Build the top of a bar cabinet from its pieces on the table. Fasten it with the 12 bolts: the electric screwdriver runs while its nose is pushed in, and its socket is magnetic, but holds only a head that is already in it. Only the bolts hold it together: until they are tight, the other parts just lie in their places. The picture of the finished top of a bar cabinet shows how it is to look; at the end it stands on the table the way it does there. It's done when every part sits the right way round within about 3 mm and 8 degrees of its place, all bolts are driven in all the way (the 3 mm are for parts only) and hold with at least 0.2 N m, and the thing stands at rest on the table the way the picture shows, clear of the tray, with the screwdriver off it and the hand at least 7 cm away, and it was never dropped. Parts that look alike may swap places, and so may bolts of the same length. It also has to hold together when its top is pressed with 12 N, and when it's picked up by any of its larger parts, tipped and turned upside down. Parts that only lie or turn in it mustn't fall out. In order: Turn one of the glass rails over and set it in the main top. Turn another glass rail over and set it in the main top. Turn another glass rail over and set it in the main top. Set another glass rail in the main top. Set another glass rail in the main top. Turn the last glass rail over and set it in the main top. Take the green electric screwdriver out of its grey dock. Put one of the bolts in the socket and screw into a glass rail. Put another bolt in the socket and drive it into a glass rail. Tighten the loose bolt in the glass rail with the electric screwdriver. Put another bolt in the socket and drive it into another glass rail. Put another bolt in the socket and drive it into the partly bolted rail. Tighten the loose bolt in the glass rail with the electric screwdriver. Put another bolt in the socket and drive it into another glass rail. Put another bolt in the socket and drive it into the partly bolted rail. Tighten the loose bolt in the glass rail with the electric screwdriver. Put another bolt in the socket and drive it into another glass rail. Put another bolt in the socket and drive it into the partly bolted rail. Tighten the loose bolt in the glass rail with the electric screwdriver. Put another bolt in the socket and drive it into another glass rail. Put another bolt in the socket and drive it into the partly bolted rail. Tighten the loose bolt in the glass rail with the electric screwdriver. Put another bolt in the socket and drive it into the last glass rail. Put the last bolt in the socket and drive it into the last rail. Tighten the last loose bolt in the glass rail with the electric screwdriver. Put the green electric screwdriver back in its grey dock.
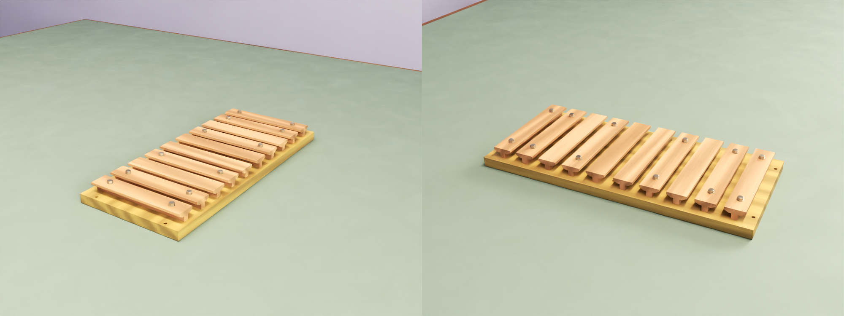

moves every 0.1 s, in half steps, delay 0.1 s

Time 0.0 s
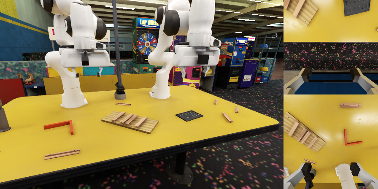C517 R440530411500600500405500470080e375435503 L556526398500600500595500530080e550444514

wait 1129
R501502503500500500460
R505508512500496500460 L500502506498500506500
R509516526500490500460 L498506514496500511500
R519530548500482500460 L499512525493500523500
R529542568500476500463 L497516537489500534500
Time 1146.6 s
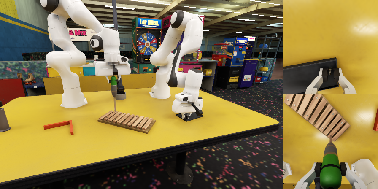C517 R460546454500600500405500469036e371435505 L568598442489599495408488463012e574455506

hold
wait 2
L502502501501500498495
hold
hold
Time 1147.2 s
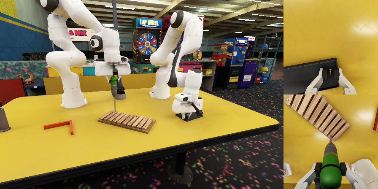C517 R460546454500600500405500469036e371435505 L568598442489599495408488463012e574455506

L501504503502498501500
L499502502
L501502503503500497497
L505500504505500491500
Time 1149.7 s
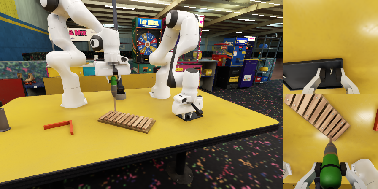C517 R460546454500600500405500469036e371435505 L570598443500600500408500462016e566453504

L493500508
L495502509
L496502507
L497500503
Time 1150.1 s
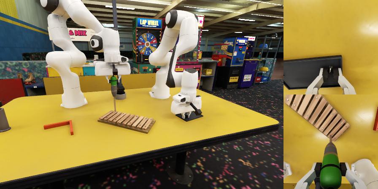C517 R460546454500600500405500469036e371435505 L569599445500600500408500462010e566453504

hold
hold
L500500500500500500497
hold
hold
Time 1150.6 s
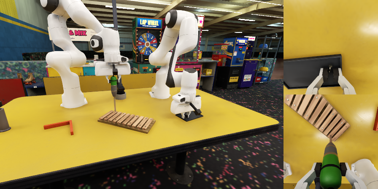C517 R460546454500600500405500469036e371435505 L569598445500600500408500462004e566453504

hold
hold
L503502499
L503502497
L504502495
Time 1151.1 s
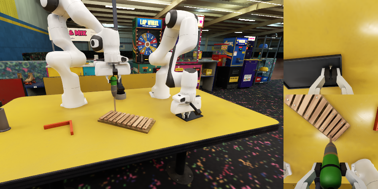C517 R460546454500600500405500469036e371435505 L569599445500600500407500462004e566453504

L502500494
L501500496
L501500498
L500502500
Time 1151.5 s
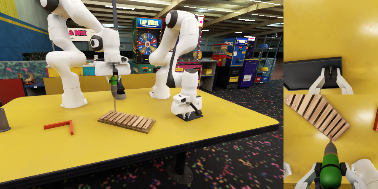C517 R460546454500600500405500469036e371435505 L569599444500600500407500462004e566453504

hold
hold
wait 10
L500500500500500500495
hold
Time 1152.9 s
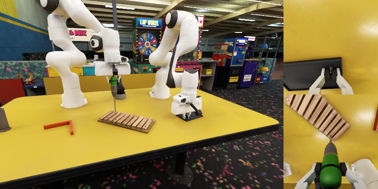C517 R460546454500600500405500469036e371435505 L569599444500600500407500462004e566454504

hold
hold
hold
L502488501
L499470502
